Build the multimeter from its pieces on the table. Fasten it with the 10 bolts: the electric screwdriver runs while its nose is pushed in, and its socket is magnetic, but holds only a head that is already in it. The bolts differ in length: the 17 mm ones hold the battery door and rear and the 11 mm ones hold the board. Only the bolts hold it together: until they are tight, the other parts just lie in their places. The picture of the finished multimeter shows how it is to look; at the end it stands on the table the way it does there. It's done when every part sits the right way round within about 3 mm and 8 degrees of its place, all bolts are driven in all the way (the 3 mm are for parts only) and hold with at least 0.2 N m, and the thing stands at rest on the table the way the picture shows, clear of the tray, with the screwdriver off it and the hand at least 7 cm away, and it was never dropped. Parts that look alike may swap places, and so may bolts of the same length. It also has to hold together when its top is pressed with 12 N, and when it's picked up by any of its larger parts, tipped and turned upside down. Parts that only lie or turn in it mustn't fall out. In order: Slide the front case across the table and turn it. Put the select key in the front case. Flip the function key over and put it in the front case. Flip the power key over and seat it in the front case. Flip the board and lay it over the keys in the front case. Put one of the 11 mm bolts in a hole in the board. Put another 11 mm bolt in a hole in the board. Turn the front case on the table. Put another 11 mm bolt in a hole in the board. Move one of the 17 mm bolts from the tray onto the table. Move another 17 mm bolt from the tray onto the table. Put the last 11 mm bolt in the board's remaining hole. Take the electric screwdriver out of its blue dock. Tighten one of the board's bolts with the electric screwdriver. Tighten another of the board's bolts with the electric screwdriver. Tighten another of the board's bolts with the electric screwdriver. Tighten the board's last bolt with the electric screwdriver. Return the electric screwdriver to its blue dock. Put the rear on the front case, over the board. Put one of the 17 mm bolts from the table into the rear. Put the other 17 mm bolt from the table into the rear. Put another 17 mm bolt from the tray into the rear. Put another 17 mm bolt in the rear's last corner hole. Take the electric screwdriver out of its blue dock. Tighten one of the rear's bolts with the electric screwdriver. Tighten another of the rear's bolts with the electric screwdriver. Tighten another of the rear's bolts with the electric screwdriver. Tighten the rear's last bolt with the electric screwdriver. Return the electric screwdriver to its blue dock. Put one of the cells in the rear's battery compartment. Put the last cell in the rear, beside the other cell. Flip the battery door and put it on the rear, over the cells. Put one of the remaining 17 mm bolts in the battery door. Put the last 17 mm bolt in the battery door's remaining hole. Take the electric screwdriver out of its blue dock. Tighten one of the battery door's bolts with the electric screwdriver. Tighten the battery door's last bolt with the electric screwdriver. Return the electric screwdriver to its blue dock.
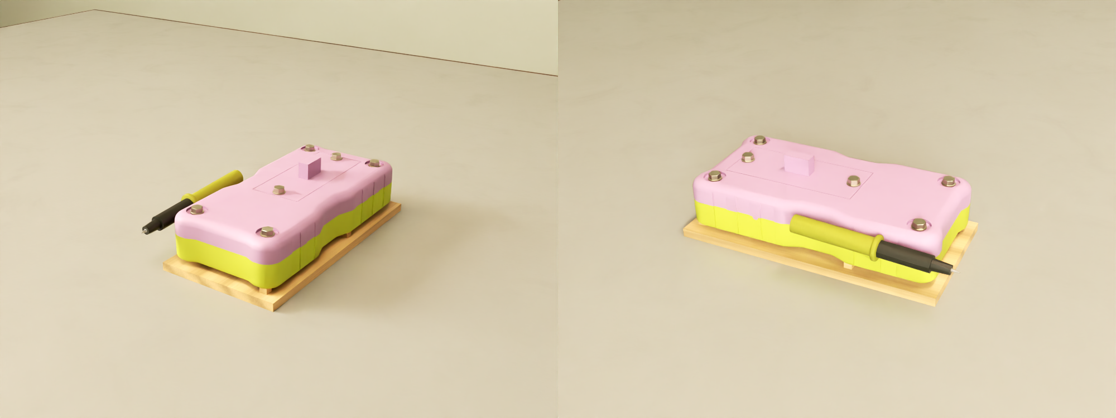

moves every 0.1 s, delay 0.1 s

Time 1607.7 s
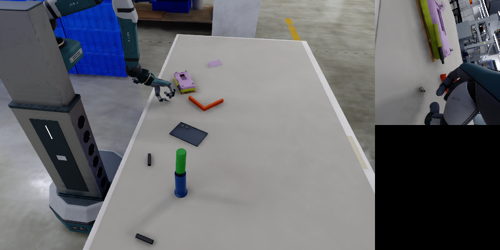C541 R476692519535586462583490555008t517531607i518563608m506544574e431559520

R497503505488490488500
R498502505488490488500
R498502505488491487500
R498503505488491487500t500501500i500499500
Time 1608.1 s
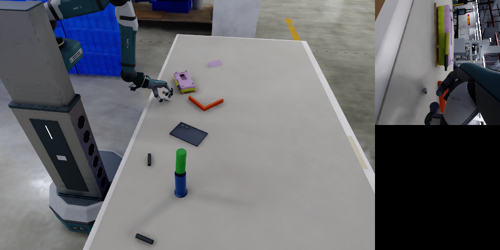C541 R476692521554571456572488568008t517531607i518563608m506544574e434567523

R497504505488492487500
R498503505487492487500
R498503505487493487500
R498505505489494488500
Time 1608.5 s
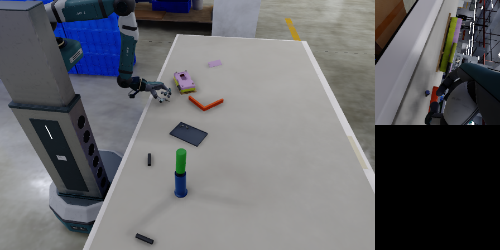C541 R475692523571551452561489578006t517532607i518562608m506544574e436577525

R499510504492496491500
R499511502495498495500
R500507500
R500502500
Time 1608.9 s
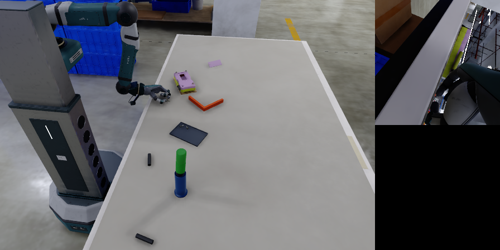C541 R475695524580536451555492583006t517532607i518562608m506544574e436588527

hold
hold
hold
R500502500
R500503500
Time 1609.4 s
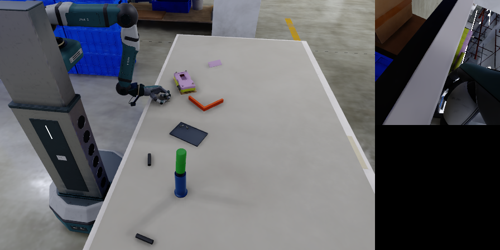C541 R475695524580535451555492583006t517532607i518562608m506544574e436588527

R500503500
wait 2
Rt502499500
hold
Rt503499500
Rt502504500i500495500
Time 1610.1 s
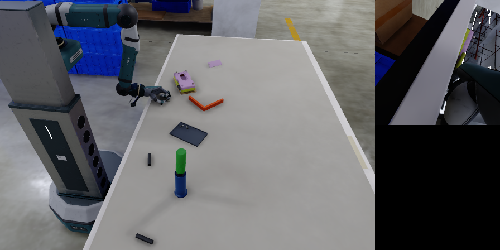C541 R475696524580535451555492583006t516532606i518562608m506544574e436589527

hold
Ri500495500
Rt501503500i500495500
Rt501503500i500495500
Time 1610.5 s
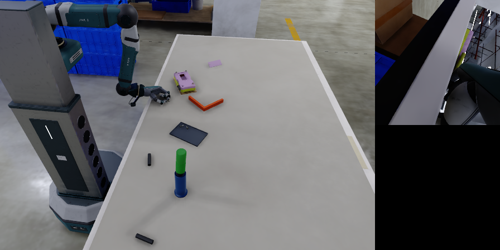C541 R475696524580535451555492583001t516534606i518557608m506544574e436589527

Rt501503500i501495499
Rt501500499i500498498
Rt502502498i501497497m500500497
hold
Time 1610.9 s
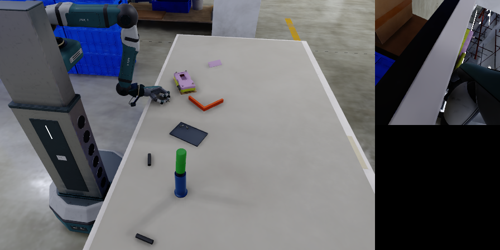C541 R475696524580535451555492583000t516535606i519555608m506544574e436589527

Rt502503499i501496499m500500497
Rm500500497
Rm500500497
Rt500503499i500497499m500500497
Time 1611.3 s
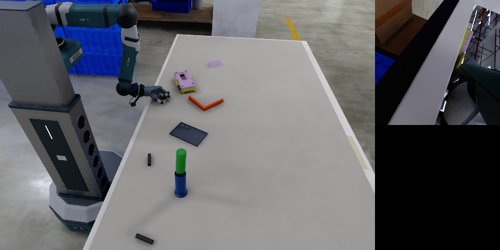C541 R476696524580535451555492583000t517536605i519553607m506544569e436589527

Rm500500497
Rm500500497
Rt501502499i501496498
Rm500501498
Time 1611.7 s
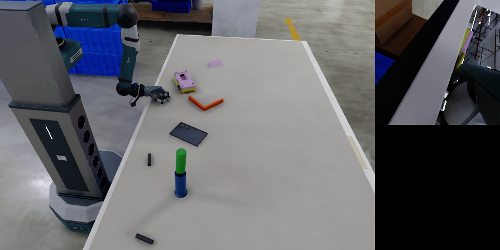C541 R476696524580535451555492583000t517538605i519552607m507544566e436589527

hold
Rt501503499
Rm500500499
R499498500t500502500i500497499
R499490500m500499500
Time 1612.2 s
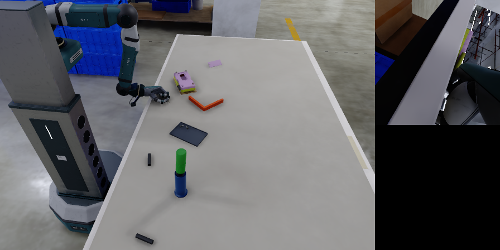C541 R475696524580535451555492583000t518538606i519552607m507545564e436589527

R500483500502501501500m500500501
R500484499507503505500m500500502
R500489499512504508500m500500502
R501493500514506510500
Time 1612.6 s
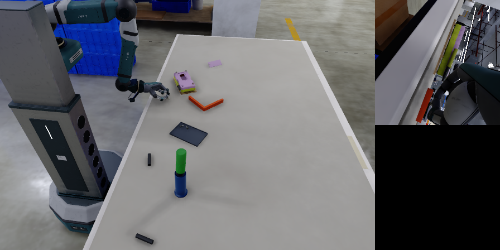C541 R475691524578540451556490582000t517537606i519552608m507545565e436582527

R501495500515506510500m500500502
R501496500515507510500
R500497499515508510500
R501497499515508510500
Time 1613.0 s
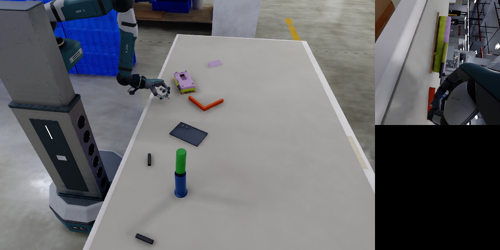C541 R475689524565562457566481572000t517537606i519552608m507544567e435572526

R501497500515508510500
R501496500514509510500
R501497499514509510500
R501497498514510510500
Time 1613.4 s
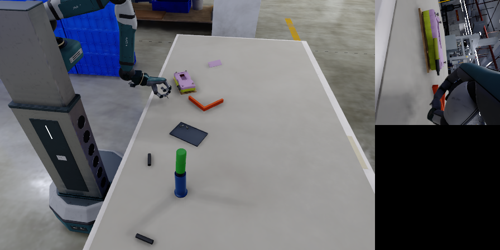C541 R475689525551579464577477559000t517537606i519552608m507544567e433564524

R501497499513510510500m500499501
R501497499513511509500i500498499
R500498499513511509500
R501498499513511509500
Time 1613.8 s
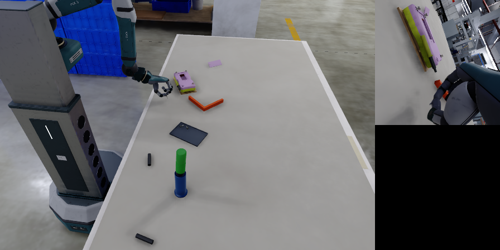C541 R474688524535590475588478542000t517538606i519552608m507543568e431558522

R501497499512512509500
R501497498512512509500
R501498498512512509500
R501498499511513509500
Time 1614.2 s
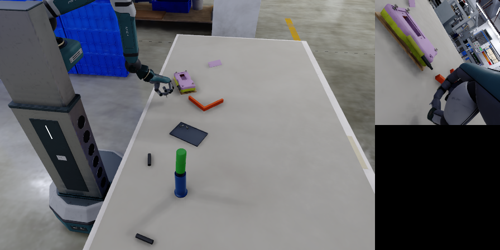C541 R474688524519597487596484523000t517538606i519552608m507543568e429553521

R501498499510512509500
R500498499509511507500
R500499499506508505500
R500500499503504503500
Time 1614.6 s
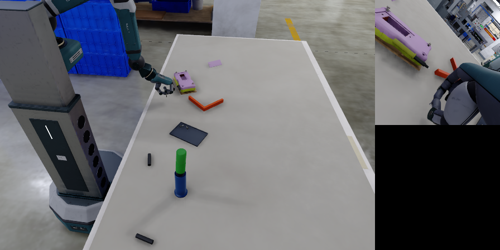C541 R474687524508600498599492506000t517538606i519552608m507543568e427550520

hold
hold
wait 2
R507497507500499500500i500499500
R515493516500497501500t500501499m500500501
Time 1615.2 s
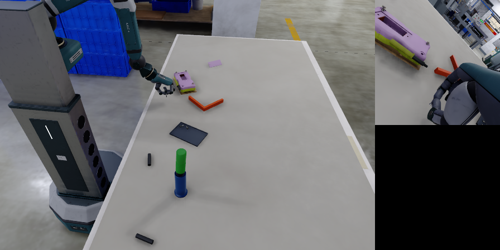C541 R474687524505600500600495503000t517538606i519552608m507543568e427549519

R523490526500495502500m500500502
R528488532500493503500
R531487535500493503500m500500502
R531487535500494503500
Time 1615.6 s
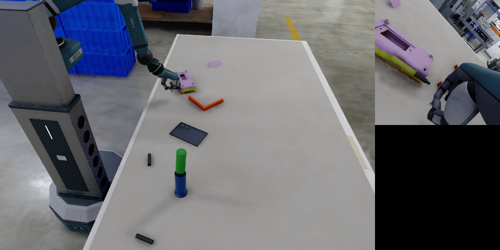C541 R482684533503600501600497509000t517537606i519552608m507543569e426548524

R527489531500495502500
R521491526500495502500
R513494517m499500501
hold
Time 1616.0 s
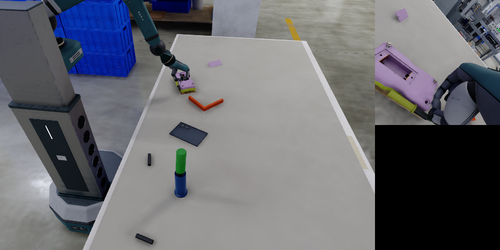C541 R494679546499600500599501517000t517537606i519552608m507543571e426548530

R501499501500500500500
hold
hold
hold
hold
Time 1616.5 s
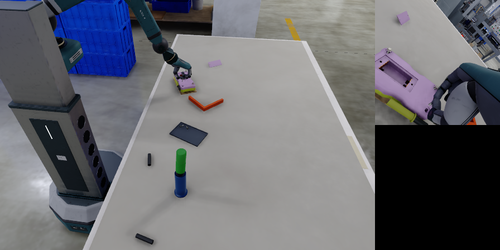C541 R495678548498600500598502518000t517537606i519552608m506543571e426549531

hold
hold
Rm500501501
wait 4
R500501499
R501504494500501500500
R502506492500502500500
R502504494
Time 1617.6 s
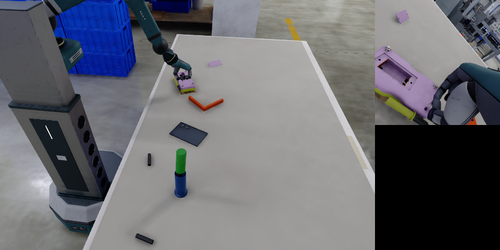C541 R495679547498600500598502517000t517537606i519552608m506544572e426549530

hold
hold
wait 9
R500501500
R500507500
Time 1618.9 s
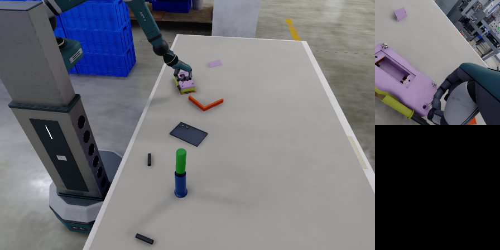C541 R496680545498600500599502516000t517537606i519552608m506544572e426550530

R500511500
R500509500
hold
hold
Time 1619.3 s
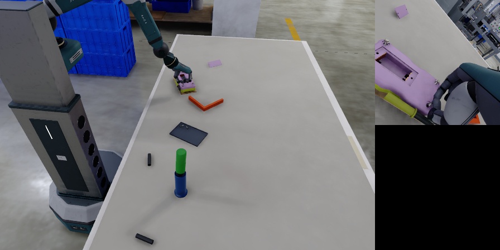C541 R496683545498600500599502516000t517537606i519552608m506544572e428552530

hold
hold
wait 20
Rt501500500
hold
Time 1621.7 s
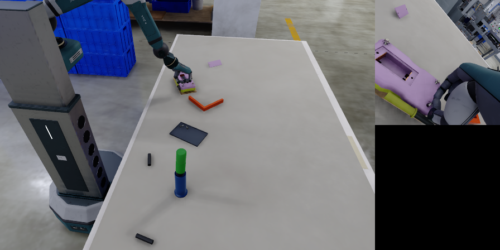C541 R496684545498600500599502516000t517537606i519552608m506544572e428553530

hold
hold
hold
hold
Rt499501500
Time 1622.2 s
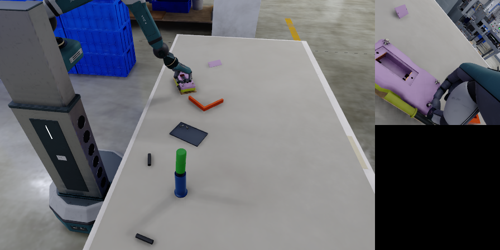C541 R496684545498600500599502516000t518537606i519552608m506544572e428553530

hold
hold
hold
hold
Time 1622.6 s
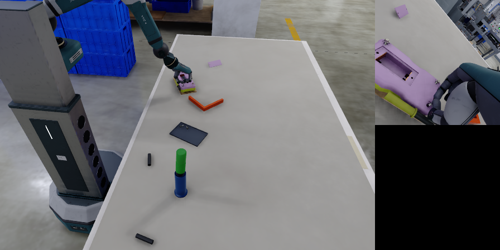C541 R496684545498600500599502516000t517537606i519552608m506544572e428553530

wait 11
R500502500
R500504500
R500505500
hold
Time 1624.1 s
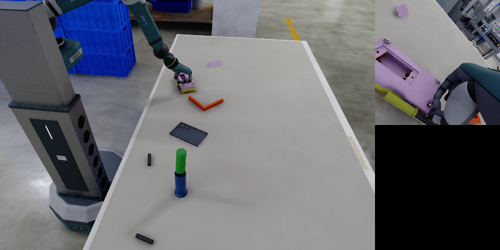C541 R496684545498600500599502516000t517537606i519552608m506544572e428553530

R500501500t501501500
hold
hold
hold
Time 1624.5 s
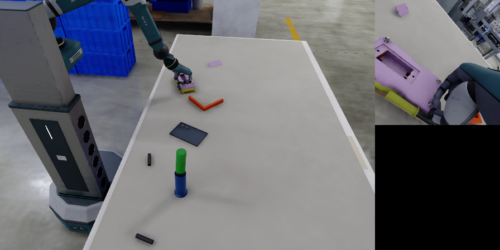C541 R496685545498600500599502516000t517538606i519551608m506544572e428554530

hold
R500501500
R500502500
R500502500
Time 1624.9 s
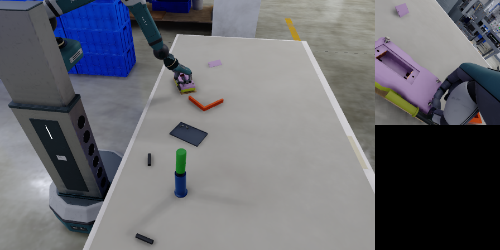C541 R496685545498600500599502516000t518538606i519551608m506544572e428554530

hold
hold
hold
hold
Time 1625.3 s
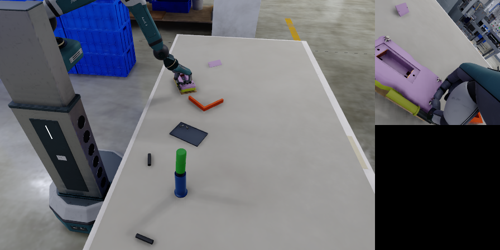C541 R496686545498600500599502516000t518537607i519551608m506544572e429554530

hold
hold
Ri500501500
Ri500504500m500500501
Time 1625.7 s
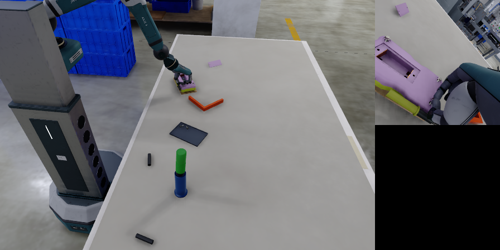C541 R496686545498600500599502516000t518537607i519551608m506544572e429554530

Rt500500499i499505500m500500502
Rt500499500i499505500
hold
Rt500498500i500503500
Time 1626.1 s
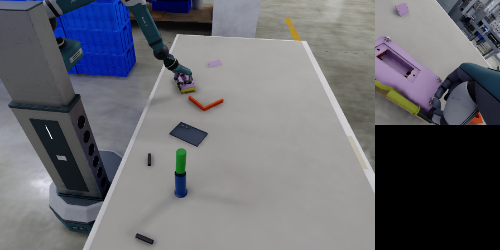C541 R496686545498600500599502516000t518537606i519556608m506544574e429554530

hold
Rt500497500i500503500
hold
R500499500
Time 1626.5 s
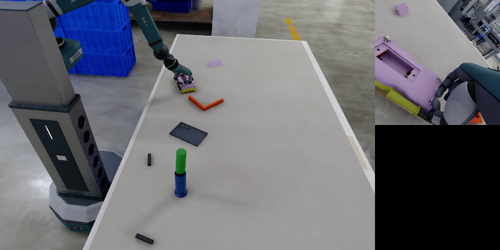C541 R496686545498600500599502516000t518536606i519558608m506544574e429554530

R500492500
R500484500500500499500
R500477500
R500475500500500499500
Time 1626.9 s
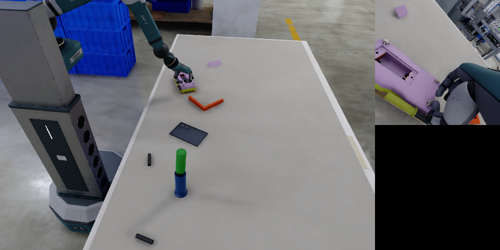C541 R496682545499600500599501516003t517534606i518560608m506544574e427552530

R500483500
hold
hold
hold
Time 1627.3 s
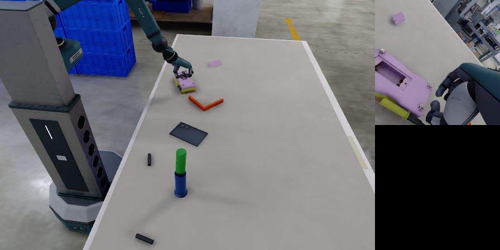C541 R496676545500600500599500516003t517534606i518560608m506544574e425546529

hold
hold
hold
hold
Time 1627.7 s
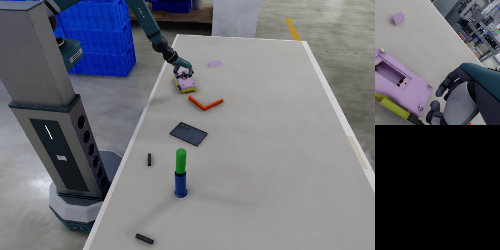C541 R496676545500600500599500516003t517534606i518560608m506544574e425547529

hold
hold
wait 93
Rt510504502i500503500m500500503
Rt532518501i501510499m499506514
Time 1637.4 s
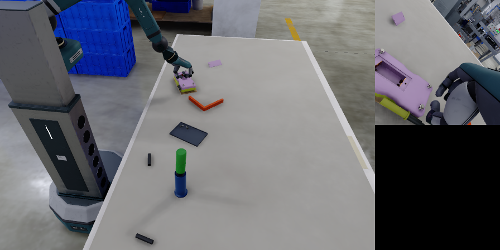C541 R496676545500600500599500516003t518534606i518560608m506544574e425547529

Rt544534491i502513498m499519526
Rt537547478i503512498m499533529
Rt515546471i503510498m500531521
Rt501530480i503507499
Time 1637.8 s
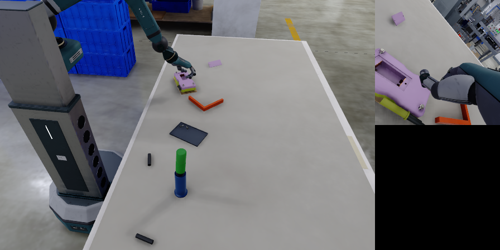C541 R496676545500600500599500516000t568573595i521575606m505568605e425547529

Rt497513490m500510503
Rt497505497
Rt497501500
Rt498501500m500501500
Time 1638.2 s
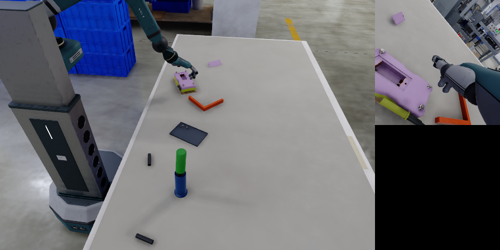C541 R496676545500600500599500516000t565595580i523580605m505583611e425547529

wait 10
R500494500
R500480500
R500465501
R499454501
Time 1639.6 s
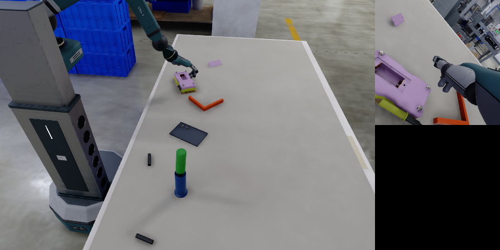C541 R496672545500600500599500516000t564595580i523580605m505584611e423544529

R500448501500500500500
R500447500
R500446500
R499446500
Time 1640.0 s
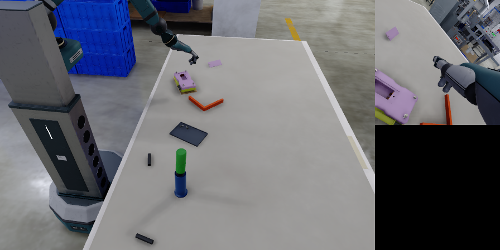C541 R496655545500600500599500516000t564595580i523580605m505584611e413531528

R500447499500501500500
R501448495502503499500
R502456489504507498500
R502472482507511496500
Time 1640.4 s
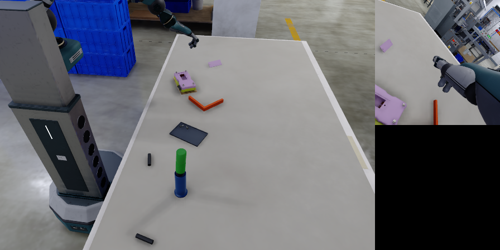C541 R496633545501600501599499515000t564595580i523580605m505584611e401520525

R502488477508514494500
R503497474509515493500
R503500474510515493500
R502501474510515493500
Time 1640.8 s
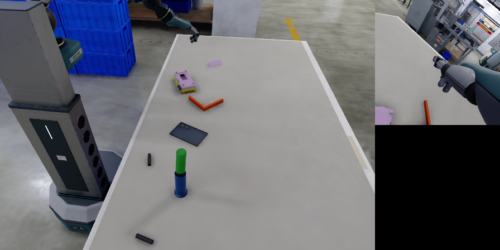C541 R497622537510599512599490496000t564595580i523580605m505584611e396516522

R501501474510514493500
R501501474510514493500
R502501474510514493500
R502501473510514492500
